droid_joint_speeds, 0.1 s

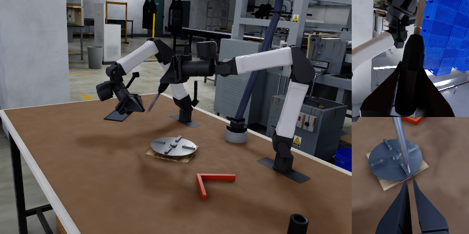R joints -7 26 96 75 33 58, 391 -174 140, -6 85 -53, 97 19 18, 10. L joints 48 -6 112 -8 76 -3, 350 -78 277, 46 -87 -15, 88 47 2, 29. Camera 1032 922 531, -57 -76 -31, -81 58 6

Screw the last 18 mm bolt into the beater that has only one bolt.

[0.00, 0.00, 0.00, 0.02, 0.00, -0.02, 0.86, 0.00, 0.00, 0.00, 0.00, 0.00, 0.00, 0.76]
